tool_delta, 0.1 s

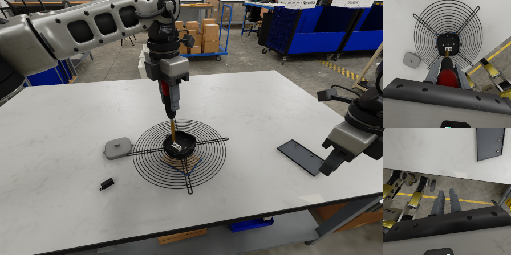R 301 299 223, 0 100 -1, 87 0 50, 14. L -57 232 380, 1 100 1, 63 0 -78, 35. Base. Head 0 40. Camera 1242, 0 64 77, 100 0 0

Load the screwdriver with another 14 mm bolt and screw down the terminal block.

R500500500 L498500508500500500490 B500500500 E499500
